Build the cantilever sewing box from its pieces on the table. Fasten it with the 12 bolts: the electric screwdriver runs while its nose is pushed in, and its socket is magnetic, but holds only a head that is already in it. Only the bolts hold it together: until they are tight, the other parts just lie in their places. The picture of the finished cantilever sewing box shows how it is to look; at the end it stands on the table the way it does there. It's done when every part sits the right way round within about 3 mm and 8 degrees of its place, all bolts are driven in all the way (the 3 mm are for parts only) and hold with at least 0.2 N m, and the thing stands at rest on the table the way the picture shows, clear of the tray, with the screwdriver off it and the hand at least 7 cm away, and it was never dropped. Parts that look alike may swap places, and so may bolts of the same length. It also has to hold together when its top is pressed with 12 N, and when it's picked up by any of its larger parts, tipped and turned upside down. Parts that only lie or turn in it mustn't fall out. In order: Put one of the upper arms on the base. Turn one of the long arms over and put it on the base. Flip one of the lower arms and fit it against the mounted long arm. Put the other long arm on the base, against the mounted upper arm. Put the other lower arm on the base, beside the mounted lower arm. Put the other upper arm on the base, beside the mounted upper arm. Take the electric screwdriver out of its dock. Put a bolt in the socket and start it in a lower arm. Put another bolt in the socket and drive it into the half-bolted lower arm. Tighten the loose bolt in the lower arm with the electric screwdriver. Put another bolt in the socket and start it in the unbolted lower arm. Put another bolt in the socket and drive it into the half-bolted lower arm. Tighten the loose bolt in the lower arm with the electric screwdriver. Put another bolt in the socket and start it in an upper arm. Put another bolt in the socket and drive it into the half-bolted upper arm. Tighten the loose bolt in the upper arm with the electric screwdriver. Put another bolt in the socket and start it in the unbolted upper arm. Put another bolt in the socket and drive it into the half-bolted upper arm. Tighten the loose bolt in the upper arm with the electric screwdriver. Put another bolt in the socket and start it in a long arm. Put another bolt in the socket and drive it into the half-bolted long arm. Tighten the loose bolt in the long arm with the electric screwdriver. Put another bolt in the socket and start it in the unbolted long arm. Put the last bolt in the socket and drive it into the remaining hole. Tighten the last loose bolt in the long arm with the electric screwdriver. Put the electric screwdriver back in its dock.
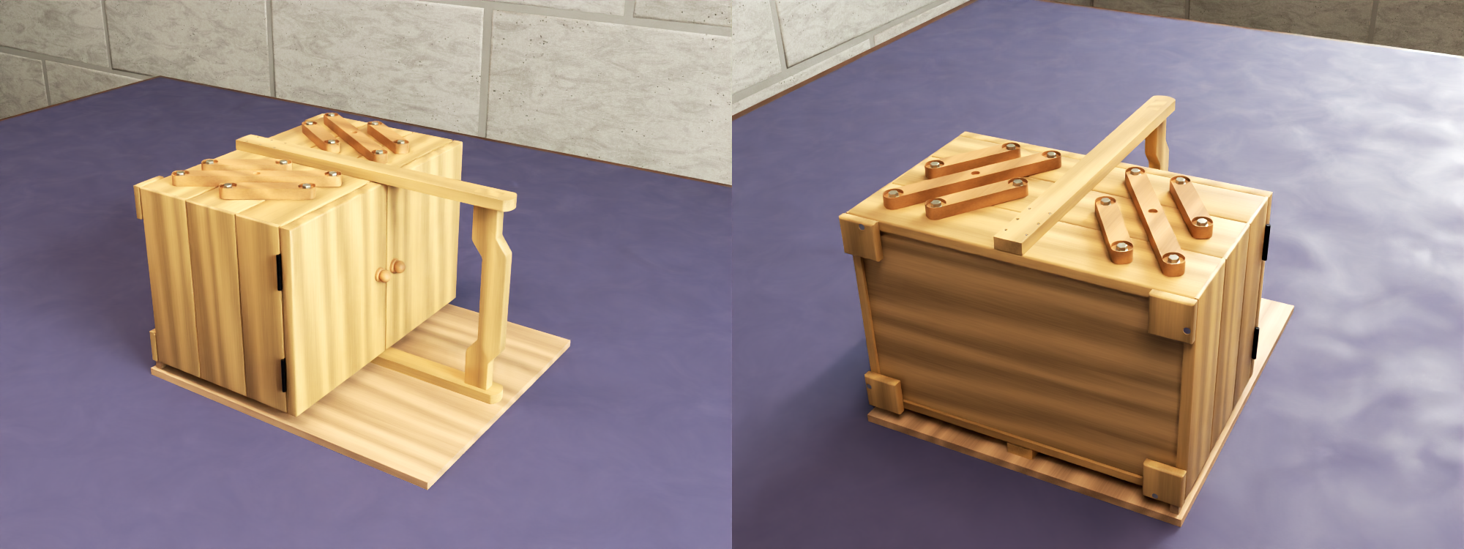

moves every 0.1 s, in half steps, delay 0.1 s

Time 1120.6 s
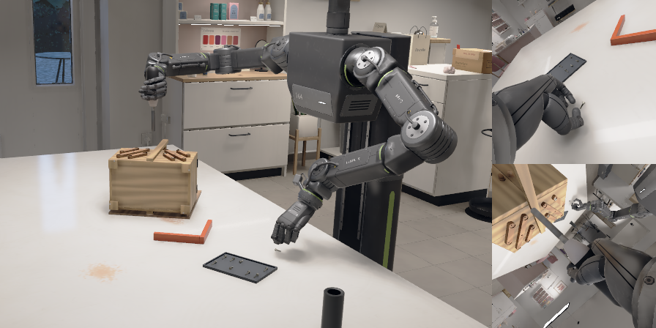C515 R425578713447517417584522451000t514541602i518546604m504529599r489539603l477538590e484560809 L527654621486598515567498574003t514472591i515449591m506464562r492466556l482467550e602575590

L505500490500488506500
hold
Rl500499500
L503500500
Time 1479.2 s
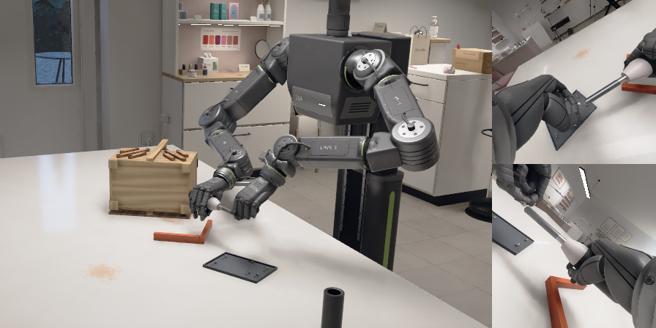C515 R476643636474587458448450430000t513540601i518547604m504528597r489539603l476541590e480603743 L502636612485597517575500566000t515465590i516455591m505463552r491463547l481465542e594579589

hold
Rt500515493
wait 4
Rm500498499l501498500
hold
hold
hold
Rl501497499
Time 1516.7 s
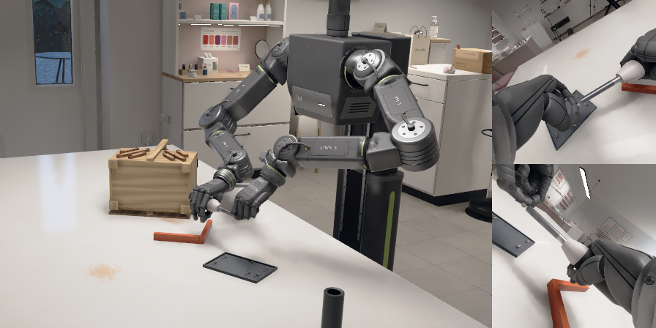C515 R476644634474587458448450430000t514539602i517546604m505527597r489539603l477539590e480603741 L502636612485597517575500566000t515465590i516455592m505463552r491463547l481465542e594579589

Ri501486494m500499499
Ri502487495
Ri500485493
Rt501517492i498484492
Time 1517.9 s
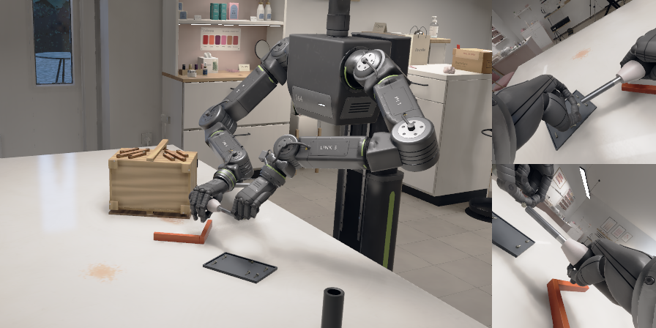C515 R476644634474587458448450430000t513539602i518545603m505527596r489539603l477539591e480603741 L502636612485597517575500566000t515465590i516455592m505463552r491463547l481465542e594579589

hold
Ri502488495l500499500
Rt502519491
Rt502518492i501487495
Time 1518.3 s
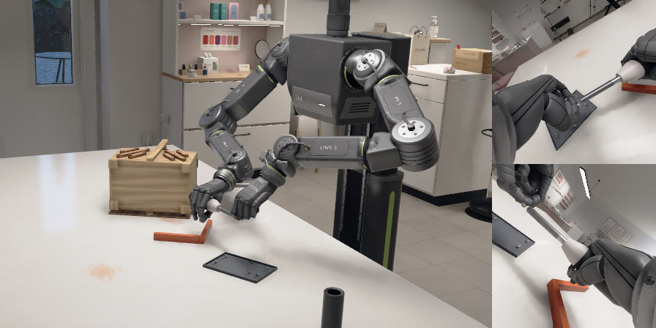C515 R476644634474587458448450430000t513539602i517546604m505527596r489539603l476539591e480603741 L502636612485597517575500566000t515465590i516455592m505463552r491463547l481465542e594579589

Ri499485493l501498499
Rt501517492
Ri501486494
Ri502488495
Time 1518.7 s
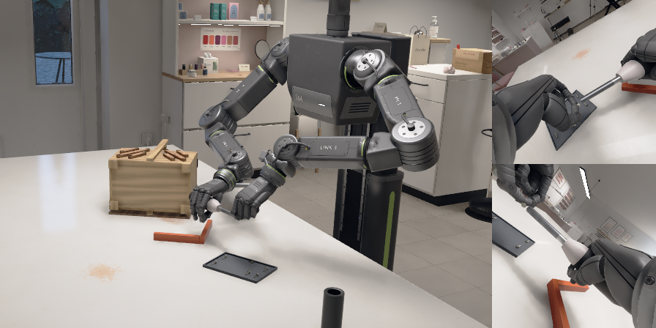C515 R476644634474587458448450430000t513539602i514546604m505527596r489539603l477539590e480603741 L502636612485597517575500566000t515465590i516455592m505463552r491463547l481465542e594579589

Ri501487494l500499500
Ri499485493
hold
hold
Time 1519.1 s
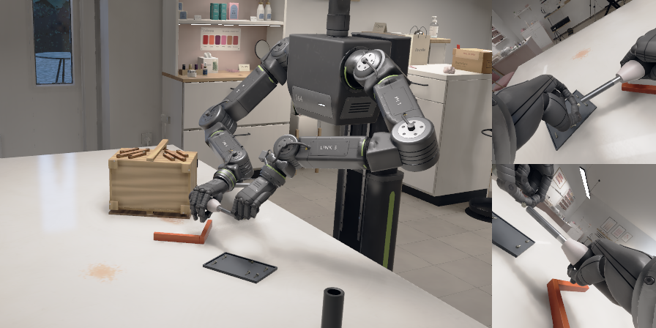C515 R476644634474587458448450430000t514540601i517546604m505527596r489539603l476540591e480603741 L502636612485597517575500566000t515465590i516455592m505463552r491463547l481465542e594579589

Ri499485493l501498499
Ri498484493
Ri500486494
Rt501518492i503488495
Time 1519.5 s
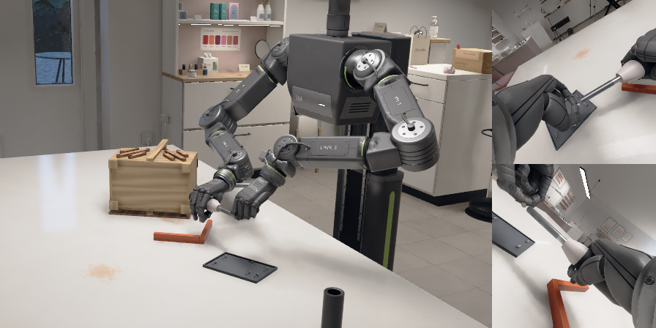C515 R476644634474587458448450430000t513539602i515546604m505527596r489539603l477539590e480603741 L502636612485597517575500566000t515465590i516455592m505463552r491463547l481465542e594579589

Rt501517492i500485493
Ri498484492
Ri499485493
hold
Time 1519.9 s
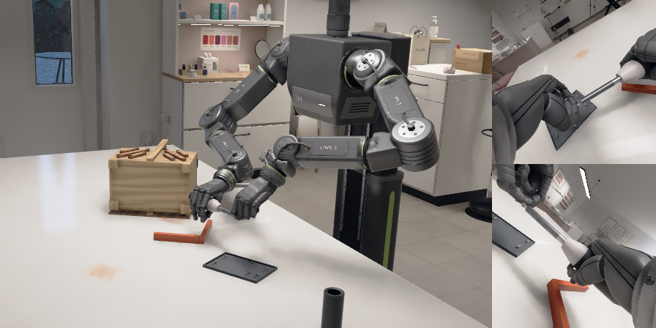C515 R476644634474587458448450430000t513539602i516546604m505527596r489539603l477539591e480603741 L502636612485597517575500566000t515465590i516455592m505463552r491463547l481465542e594579589

Ri501487494
Rt501518492i503488496l500499500
Ri502487495
Rt501517492i498484493
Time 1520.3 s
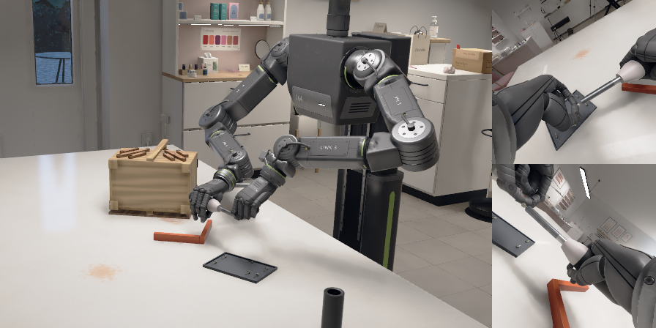C515 R476644634474587458448450430000t514540602i518547604m505527596r489539603l476540591e480603741 L502636612485597517575500566000t515465590i516455592m505463552r491463547l481465542e594579589

Rl500498499
Ri498484492
Ri497484492l501497499
Rl500498499
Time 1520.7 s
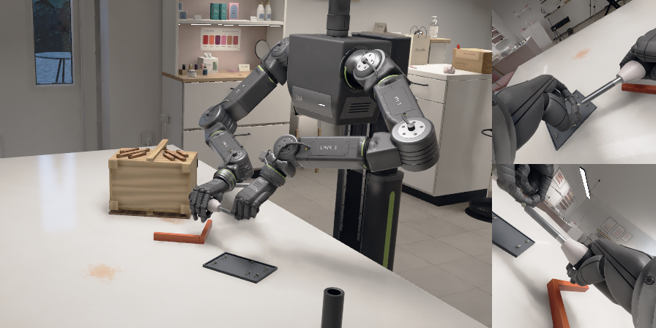C515 R476644634474587458448450430000t513539601i517546604m505527596r489539603l477540591e480603741 L502636612485597517575500566000t515465590i516455592m505463552r491463547l481465542e594579589

Ri499486493
Ri500486494
Ri498485493
Ri494483491
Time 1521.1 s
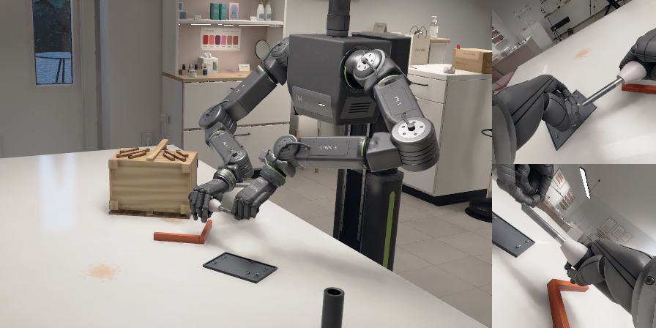C515 R476644634474587458448450430000t514539601i521544603m505527596r489539603l478540590e480603741 L502636612485597517575500566000t515465590i516455592m505463552r491463547l481465542e594579589

Ri495484492
Ri499487494
hold
hold
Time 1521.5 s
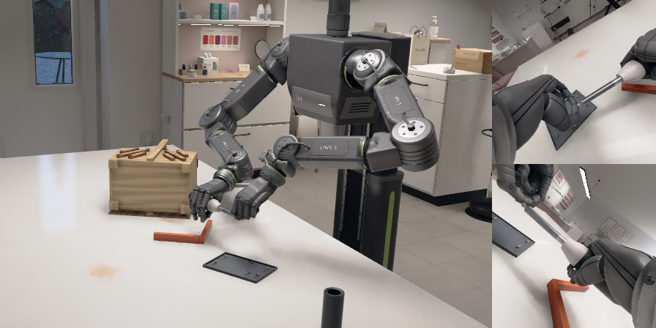C515 R476644634474587458448450430000t513539601i515546604m505527596r489539603l477539590e480603741 L502636612485597517575500566000t515465590i516455592m505463552r491463547l481465542e594579589

Rt503518492i502488495
Ri502489495l499499500
Ri501487495
Rt502517493i499485493
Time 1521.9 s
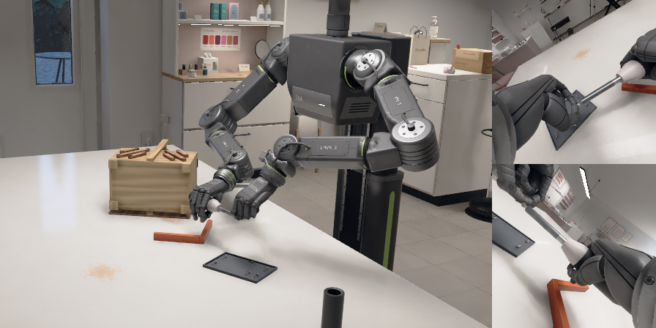C515 R476644634474587458448450430000t513540601i517547604m505527596r489539603l476540590e480603741 L502636612485597517575500566000t515465590i516455592m505463552r491463547l481465542e594579589

Rm500499500
Ri498484492
Rt501517492i494483491l500497499
Rt501518492i495484492l500497499
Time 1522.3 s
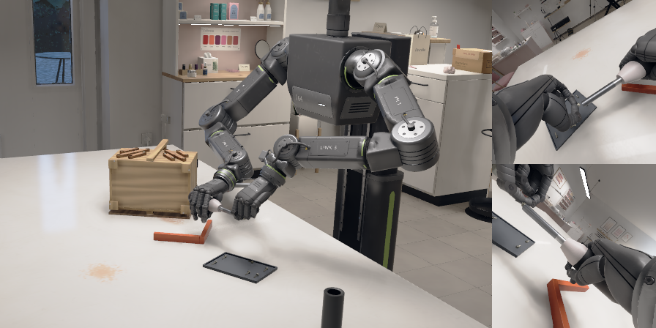C515 R476644634474587458448450430000t513539602i519544603m505527597r489539603l477541591e480603741 L502636612485597517575500566000t515465590i516455592m505463552r491463547l481465542e594579589

Ri498486494
Ri499487495
Ri500488495
Li504517486
hold
Ri500486494m500499499
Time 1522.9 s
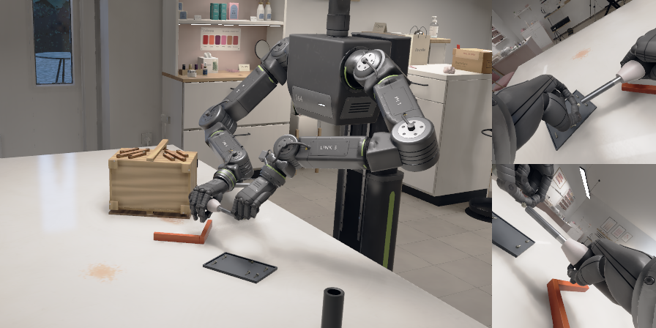C515 R476644634474587458448450430000t513539602i517546604m505527597r489539603l476540590e480603741 L502636612485597517575500566000t515465590i516455592m505463552r491463547l481465542e594579589

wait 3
Ri499486493
hold
Ri500487494
Ri502488495l500499500
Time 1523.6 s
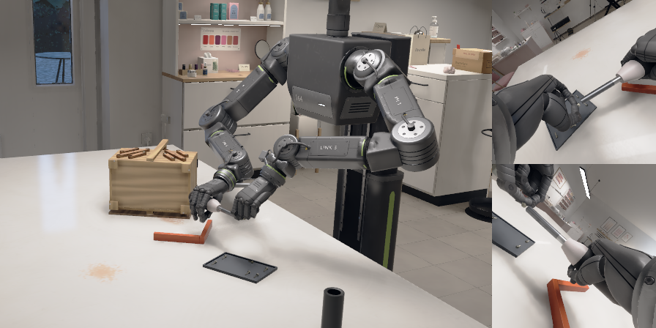C515 R476644634474587458448450430000t513539602i515546603m505527597r489539603l476539590e480603741 L502636612485597517575500566000t515465590i516455592m505463552r491463547l481465542e594579589

hold
Ri500486494
Ri498485493
Ri497484492l501498499
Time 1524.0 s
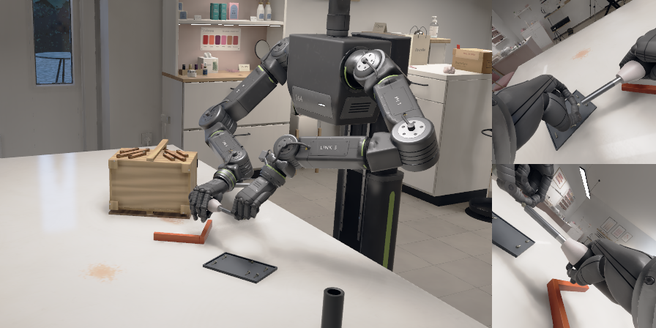C515 R476644634474587458448450430000t514539602i522544603m505527597r489539603l476540591e480603741 L502636612485597517575500566000t515465590i516455592m505463552r491463547l481465542e594579589

Ri495483491l501497499
Ri496484492
Ri499487494
Rt503518491i500488495
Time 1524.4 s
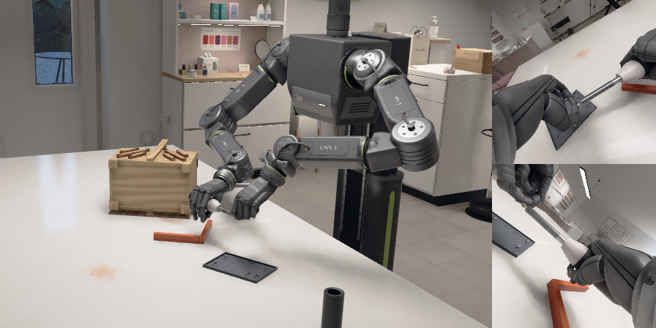C515 R476644634474587458448450430000t513539602i517545603m505527597r489539603l476539591e480603741 L502636612485597517575500566000t515465590i516455592m505463552r491463547l481465542e594579589

Ri499487495
Ri498486494
Rt502517492i498485493
Ri500486494
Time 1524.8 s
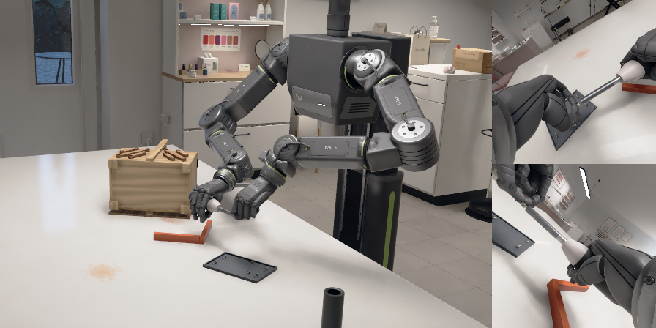C515 R476644634474587458448450430000t513540601i518546604m505527597r489539603l476539590e480603741 L502636612485597517575500566000t515465590i516455592m505463552r491463547l481465542e594579589

Ri499485493
hold
hold
Ri496484492
Ri496484492
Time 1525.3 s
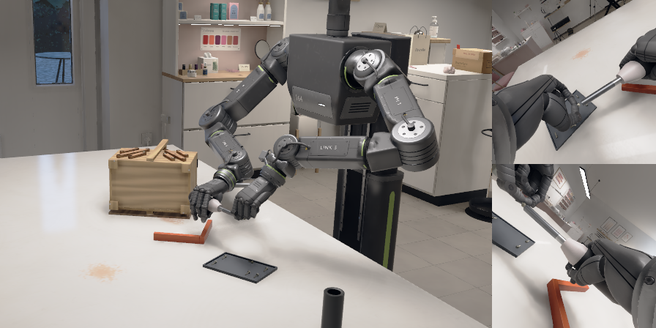C515 R476644634474587458448450430000t514540601i521544603m505527597r489539603l477539591e480603741 L502636612485597517575500566000t515465590i516455592m505463552r491463547l481465542e594579589

hold
Ri498486494
Ri500488495
hold
Ri500486494
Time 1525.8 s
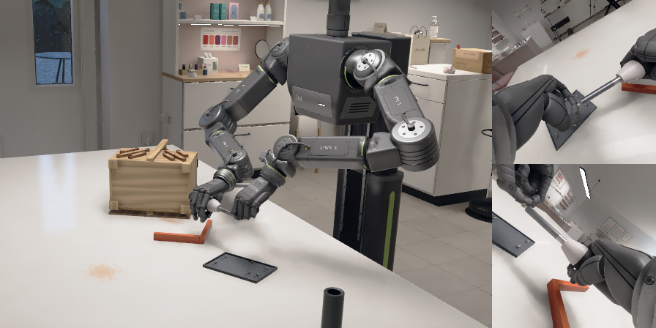C515 R476644634474587458448450430000t513540601i516546604m505527597r489539603l476539590e480603741 L502636612485597517575500566000t515465590i516455592m505463552r491463547l481465542e594579589

Ri501487495
Ri499486493
Ri496483492
Rt502516493i499485493
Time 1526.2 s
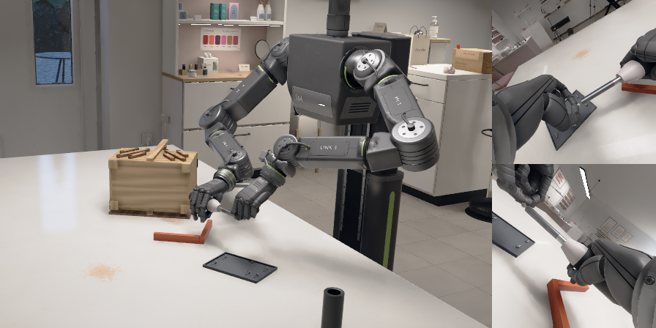C515 R476644634474587458448450430000t513540601i515546604m505527597r489539603l476539590e480603741 L502636612485597517575500566000t515465590i516455592m505463552r491463547l481465542e594579589

Rt502518492i501488495
Rt502517492i499486493
Ri499485493
Ri500486494
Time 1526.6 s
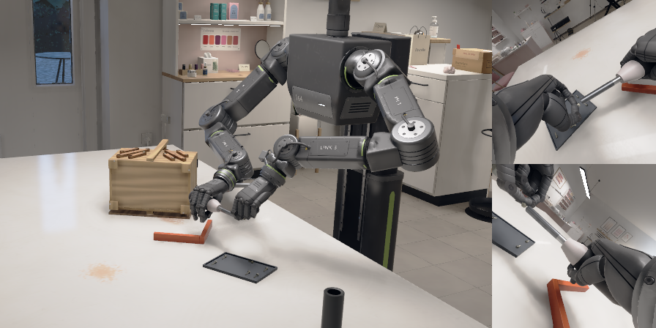C515 R476644634474587458448450430000t513540601i515546604m505527597r489539603l476539590e480603741 L502636612485597517575500566000t515465590i516455592m505463552r491463547l481465542e594579589

Rt502518492i501488495
Ri502489496l500499500
Rt502517492i501487495
Ri501486494
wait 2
Rl501498499
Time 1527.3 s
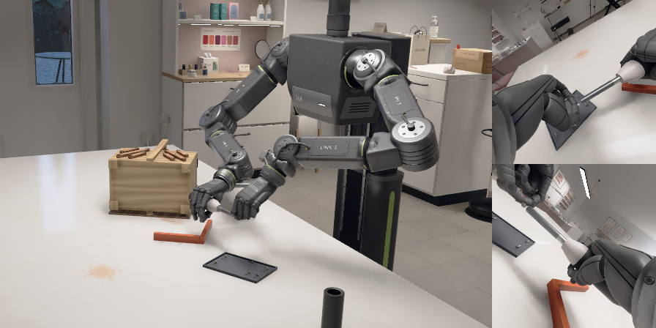C515 R476644634474587458448450430000t513540602i516547604m505527597r489539603l476539590e480603741 L502636612485597517575500566000t515465590i516455592m505463552r491463547l481465542e594579589

Rt501516493
hold
Rm501498499 Lt502484488
hold
Rt501517492m500498498l500499500
Rm500497497
hold
Rm500499499
Rl501498499
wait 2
Ri500486494
Rl500499500
hold
Ri503487495
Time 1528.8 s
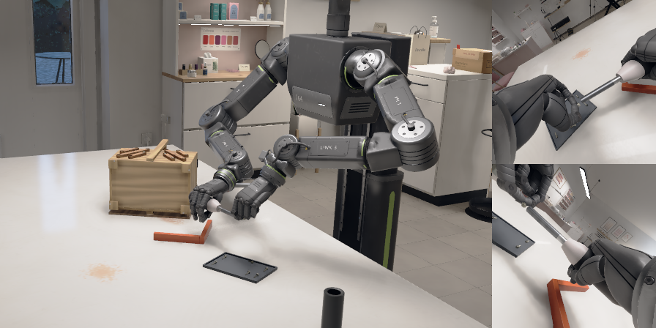C515 R476644634474587458448450430000t513540602i514547604m505527596r489539603l476540591e480603741 L502636612485597517575500566000t515465590i516455592m505463552r491463547l481465542e594579589

hold
hold
Ri500485493
Rt500516493i500484493
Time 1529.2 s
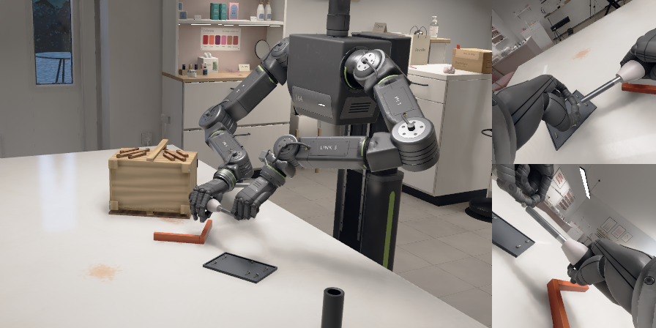C515 R476644634474587458448450430000t513540601i517547604m505527596r489539603l476540591e480603741 L502636612485597517575500566000t515465590i516455592m505463552r491463547l481465542e594579589

Ri501485494
Ri503487495
Rl500498499
Ri501486494m500499500
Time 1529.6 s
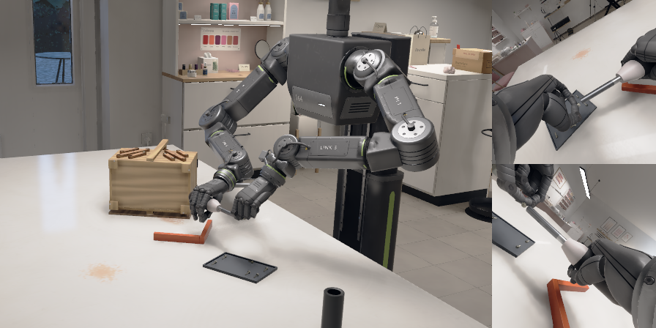C515 R476644634474587458448450430000t513540602i516547604m505527596r489539603l476540591e480603741 L502636612485597517575500566000t515465590i516455592m505463552r491463547l481465542e594579589

Ri500485493
hold
Ri502486494l499499500
hold
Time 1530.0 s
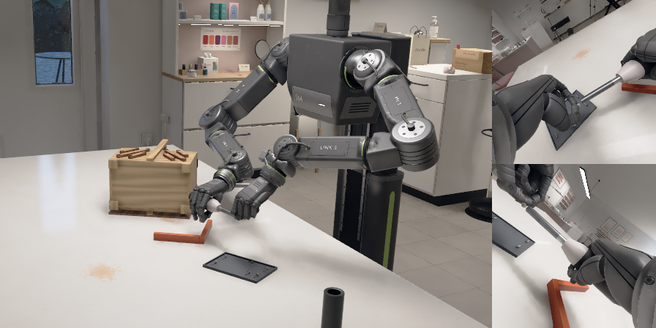C515 R476644634474587458448450430000t513539602i516546604m505527597r489539603l476540590e480603741 L502636612485597517575500566000t515465590i516455592m505463552r491463547l481465542e594579589

Rm500499499
Ri499485493
hold
hold
Ri500486494
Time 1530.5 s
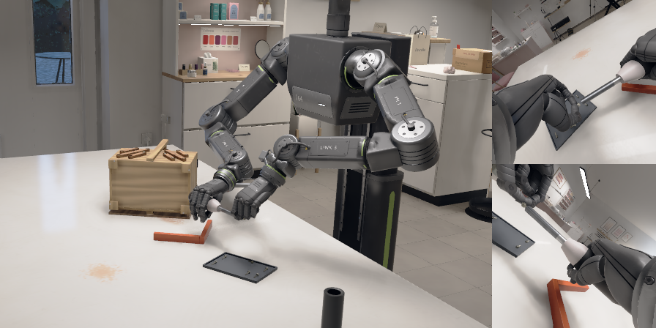C515 R476644634474587458448450430000t513539602i516546604m505527597r489539603l476540591e480603741 L502636612485597517575500566000t515465590i516455592m505463552r491463547l481465542e594579589

Rl500498499
R504496504
Ri499485493
R504496504
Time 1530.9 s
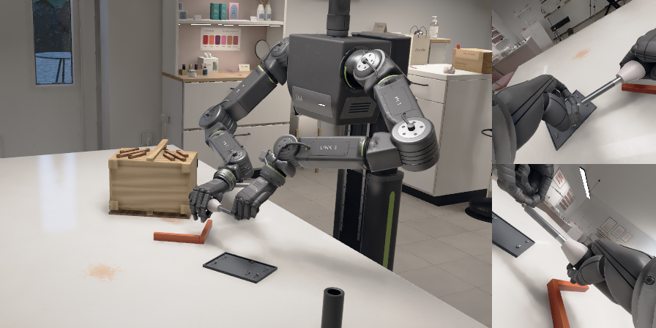C515 R477644634474587458448450430000t513539602i517546604m505527597r489539603l476540590e480603741 L502636612485597517575500566000t515465590i516455592m505463552r491463547l481465542e594579589

Ri500486494
Rt501518491i503488495
Rt500517492i502487495
Ri499485494
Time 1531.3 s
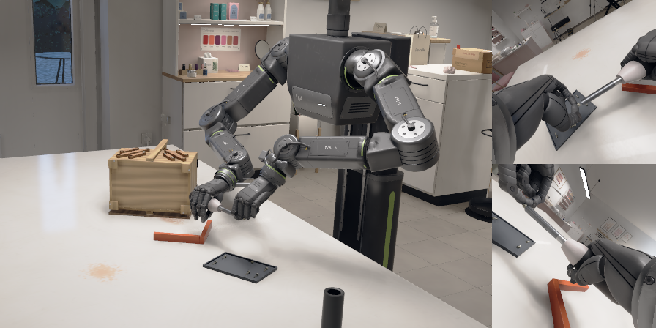C515 R477644634474587458448450430000t513540601i517546604m505527597r489539603l476540590e480603741 L502636612485597517575500566000t515465590i516455592m505463552r491463547l481465542e594579589

Ri499485493
hold
Ri502486494l499499500
Ri500486494
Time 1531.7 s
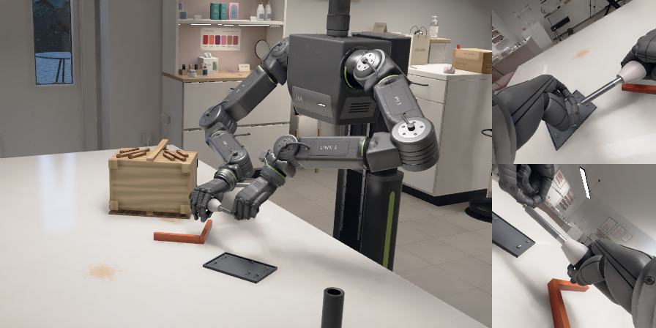C515 R477644634474587458448450430000t513540601i517546604m505527597r489539603l476540590e480603741 L502636612485597517575500566000t515465590i516455592m505463552r491463547l481465542e594579589

Rm501498499
Ri499485493
Ri501486494m500498498
hold
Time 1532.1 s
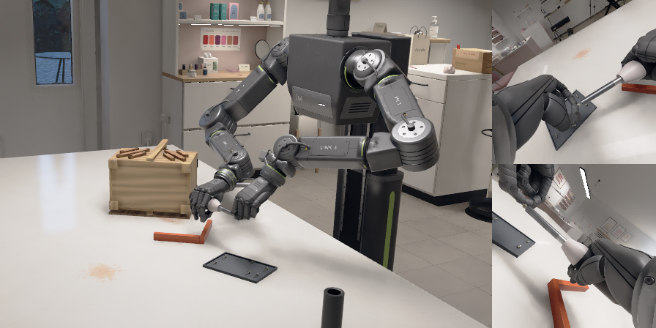C515 R477644634474587458448450430000t513540602i516546604m505527597r489539603l476541591e480603741 L502636612485597517575500566000t515465590i516455592m505463552r491463547l481465542e594579589

Rm500498498
Rt500516493i497485492m500499499l500498499
Ri495485492l501497499
Ri497486493
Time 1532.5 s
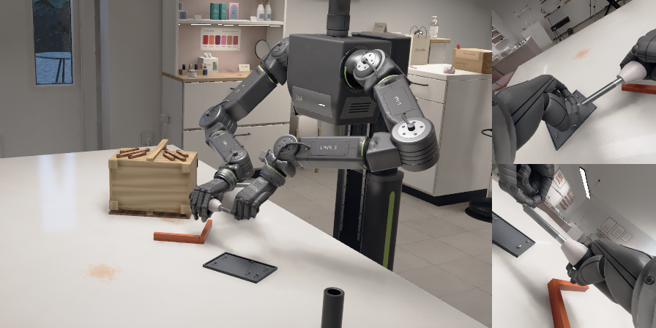C515 R477644634474587458448450430000t513539602i517545603m505527596r489539603l476540590e480603741 L502636612485597517575500566000t515465590i516455592m505463552r491463547l481465542e594579589

Ri500487495l500498500
Ri498487494
Ri497486493
Ri496485493l501497499
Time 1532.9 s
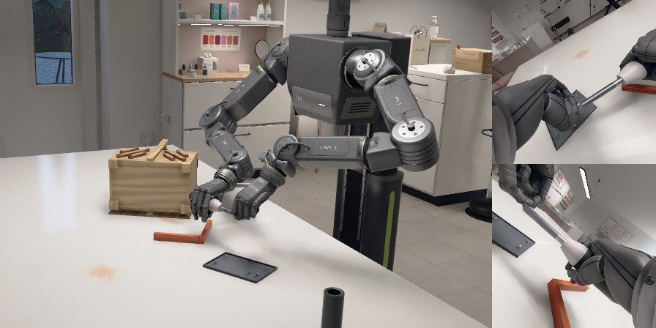C515 R477644634474587458448450430000t513539601i520544603m505527596r489539603l476541591e480603741 L502636612485597517575500566000t515465590i516455592m505463552r491463547l481465542e594579589

hold
Rt502517492i500488495
Ri502489496
Rm500499500
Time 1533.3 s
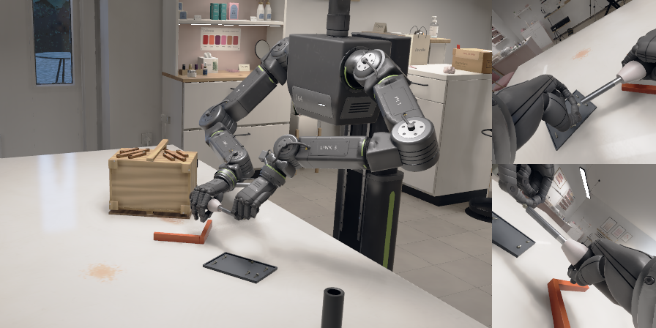C515 R477644634474587458448450430000t513539602i515546604m505527596r489539603l476539591e480603741 L502636612485597517575500566000t515465590i516455592m505463552r491463547l481465542e594579589

Ri502487495
Rt501516493i500485493
Ri499484492
hold
